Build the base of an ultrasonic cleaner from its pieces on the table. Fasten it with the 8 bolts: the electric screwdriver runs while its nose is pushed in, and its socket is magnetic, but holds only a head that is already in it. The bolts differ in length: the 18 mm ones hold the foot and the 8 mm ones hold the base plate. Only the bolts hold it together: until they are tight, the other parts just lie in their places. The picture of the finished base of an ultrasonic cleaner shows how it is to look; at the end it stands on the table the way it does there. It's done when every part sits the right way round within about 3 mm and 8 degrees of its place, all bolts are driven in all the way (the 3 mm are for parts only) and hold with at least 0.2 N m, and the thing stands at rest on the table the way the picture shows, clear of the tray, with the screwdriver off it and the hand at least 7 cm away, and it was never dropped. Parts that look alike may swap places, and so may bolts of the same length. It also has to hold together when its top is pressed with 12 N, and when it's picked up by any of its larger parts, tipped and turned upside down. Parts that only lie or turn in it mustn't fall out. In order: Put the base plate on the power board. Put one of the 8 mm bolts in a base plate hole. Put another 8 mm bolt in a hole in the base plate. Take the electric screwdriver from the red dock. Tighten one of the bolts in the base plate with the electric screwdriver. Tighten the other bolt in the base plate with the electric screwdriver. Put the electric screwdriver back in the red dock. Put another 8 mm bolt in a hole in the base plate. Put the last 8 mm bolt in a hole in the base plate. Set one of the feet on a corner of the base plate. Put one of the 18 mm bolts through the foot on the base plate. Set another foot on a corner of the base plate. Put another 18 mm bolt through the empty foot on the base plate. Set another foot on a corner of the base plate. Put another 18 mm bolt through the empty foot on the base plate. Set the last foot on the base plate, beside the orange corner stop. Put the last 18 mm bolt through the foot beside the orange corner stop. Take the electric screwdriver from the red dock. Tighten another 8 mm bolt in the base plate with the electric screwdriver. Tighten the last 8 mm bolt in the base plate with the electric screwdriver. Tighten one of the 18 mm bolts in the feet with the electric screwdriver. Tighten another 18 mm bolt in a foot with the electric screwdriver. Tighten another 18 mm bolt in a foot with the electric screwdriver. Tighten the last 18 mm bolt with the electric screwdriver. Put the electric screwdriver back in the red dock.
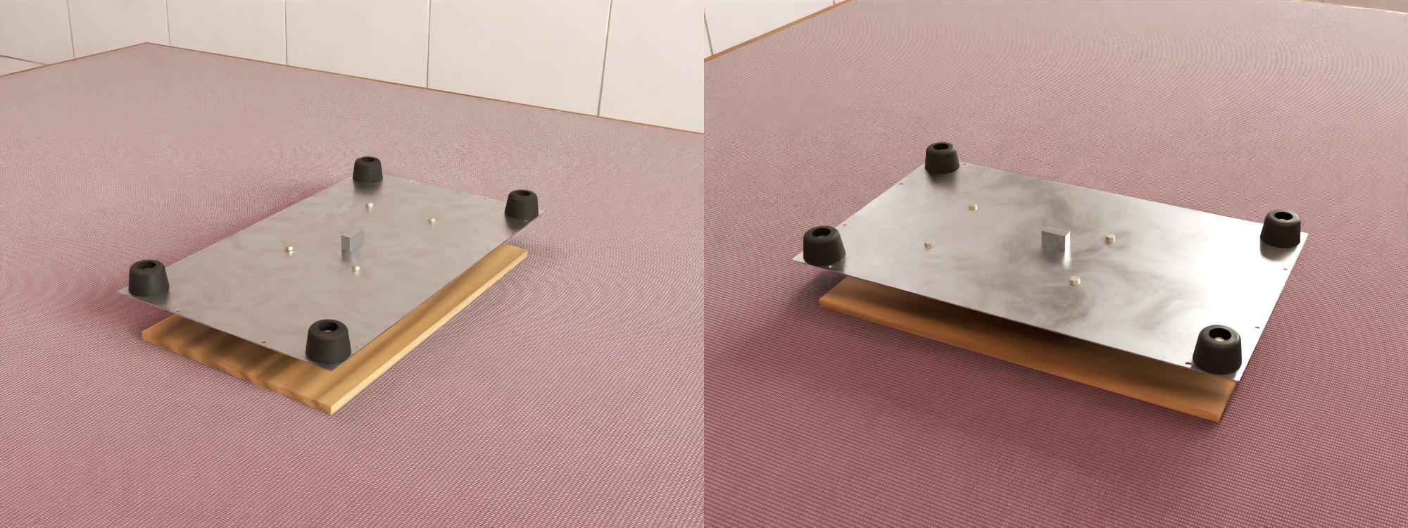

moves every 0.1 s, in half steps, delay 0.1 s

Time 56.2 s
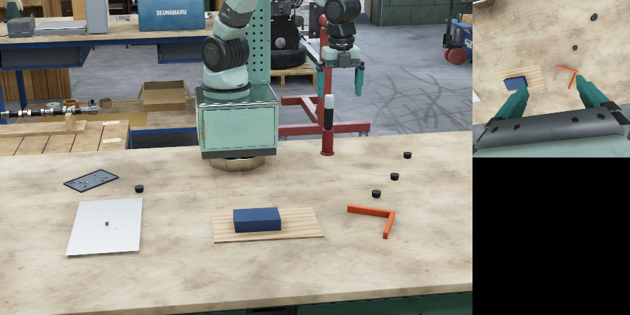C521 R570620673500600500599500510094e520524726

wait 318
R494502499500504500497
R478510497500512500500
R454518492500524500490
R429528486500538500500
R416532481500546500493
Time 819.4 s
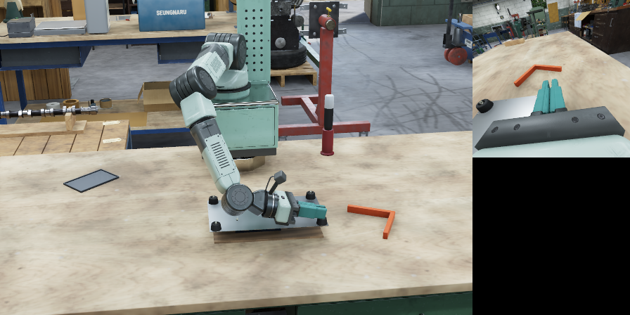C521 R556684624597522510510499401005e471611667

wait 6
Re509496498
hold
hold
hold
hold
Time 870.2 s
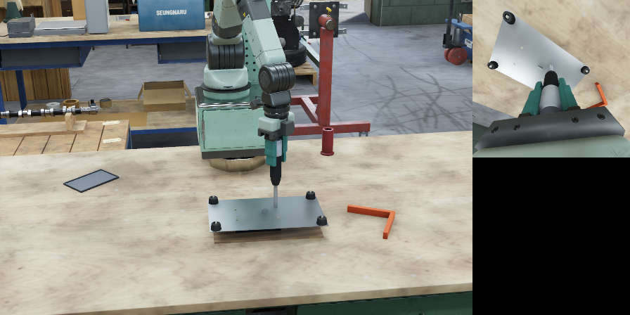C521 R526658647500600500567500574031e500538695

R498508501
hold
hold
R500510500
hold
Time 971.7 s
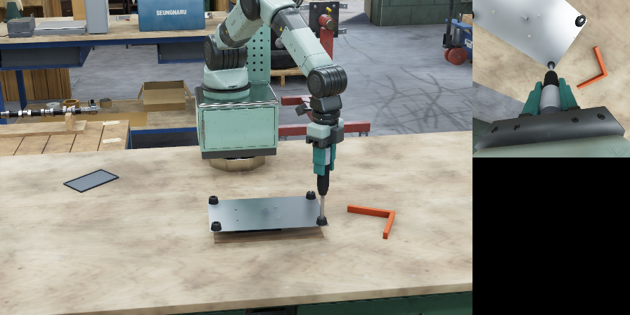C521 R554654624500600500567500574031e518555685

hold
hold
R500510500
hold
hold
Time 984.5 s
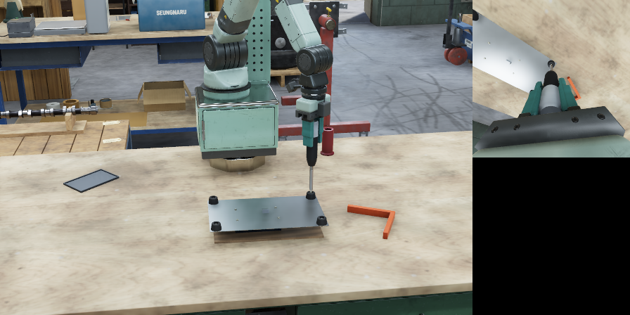C521 R552651663500600499567500574031e516533707

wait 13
R500500500
hold
R500500500
R500500500
R500500500
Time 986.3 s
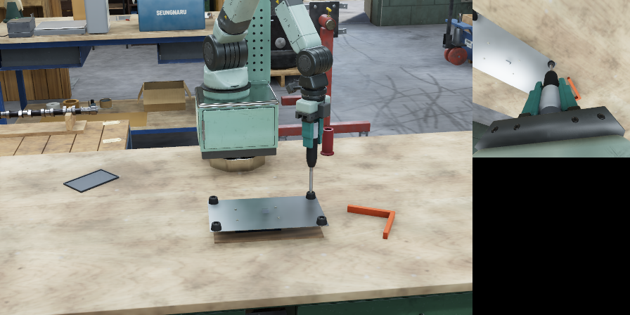C521 R552651663500600499567500574031e516533707

R500500500
R500500500
R500500500
R500500500
R500500500
R500500500
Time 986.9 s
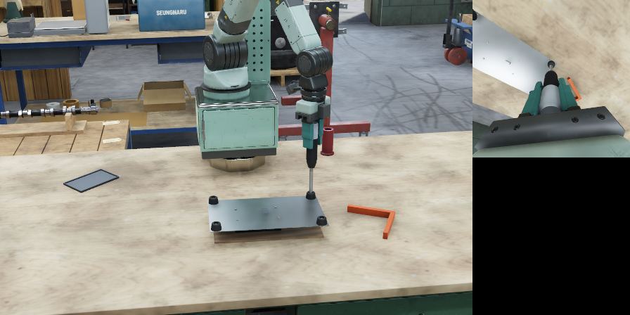C521 R552652663500600499567500574031e516533706

hold
hold
hold
hold
hold
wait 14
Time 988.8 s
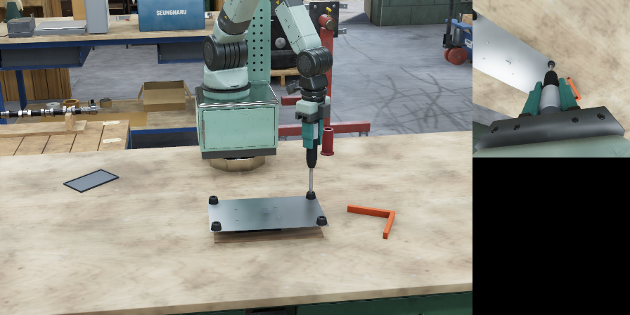C521 R552652663500600499567500574031e516533706

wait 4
R500502500
R500506500
R500510500
R500510500
R500508500
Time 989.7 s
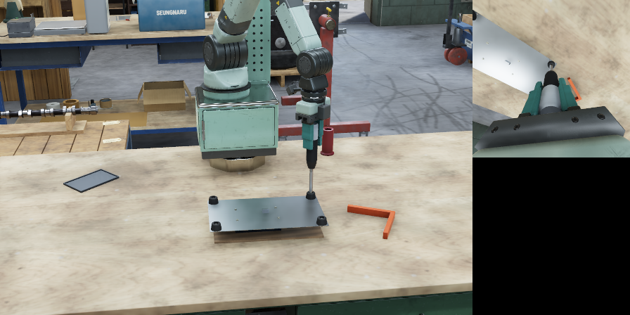C521 R552653663500600499567500574031e517534706

R500506500
R500508500
hold
hold
hold
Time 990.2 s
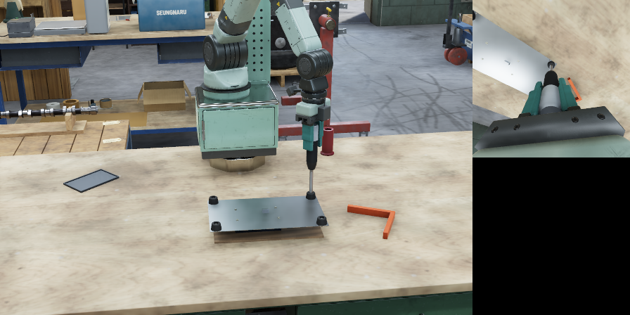C521 R552653663500600499567500574031e517534706

R500508500
hold
hold
hold
R498508501
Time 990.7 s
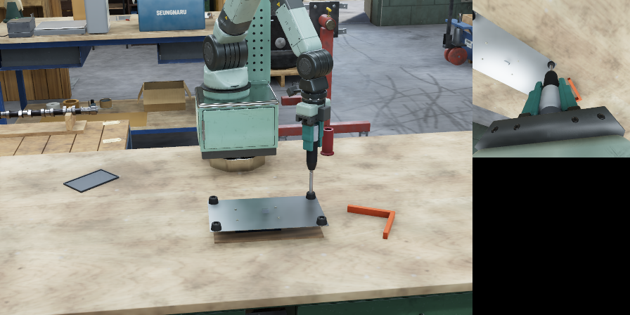C521 R552653663500600500567500574031e517534705

hold
R500508500
hold
hold
hold
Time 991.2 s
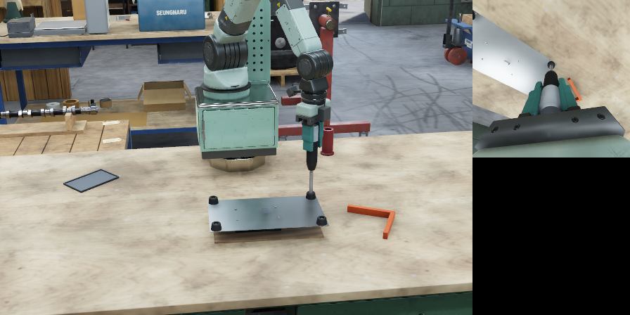C521 R552654663500600500567500574031e517534705

hold
R498508501
hold
R500508500
R500508500
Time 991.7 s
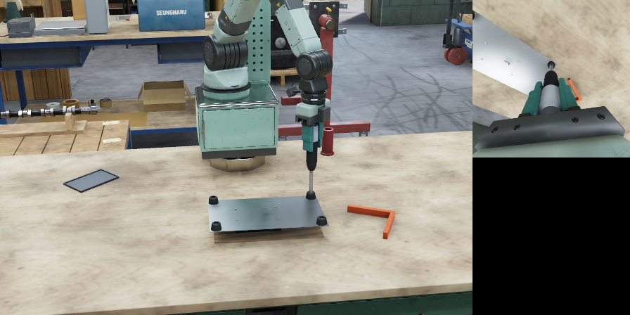C521 R552654663500600499567500574031e517534705

hold
hold
hold
R500508500
hold
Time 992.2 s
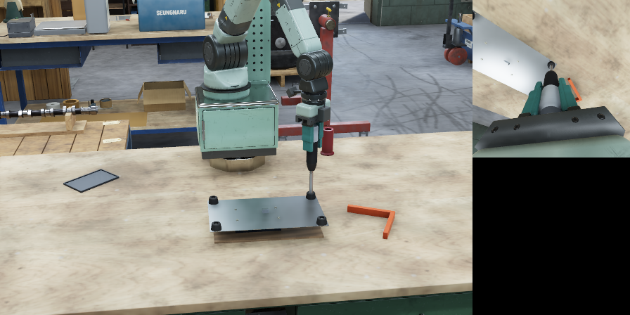C521 R552654663500600500567500574031e517535705

hold
R498508501
hold
R500508500
R500508500
